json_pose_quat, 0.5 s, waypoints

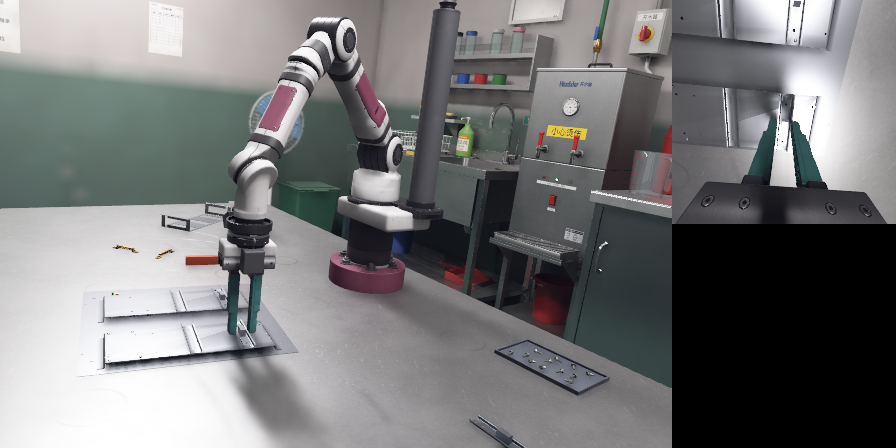R 379 168 27, 1 -1 -100, -98 18 -1, 20. Camera 711 862 376, -57 -79 -22, -82 56 10
{"arm": {"position": [0.379, 0.168, 0.027], "rotation": [0.001, -0.641, 0.767, -0.005], "gripper": 0.020}}

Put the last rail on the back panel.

{"arm": {"position": [0.375, 0.177, 0.053]}}
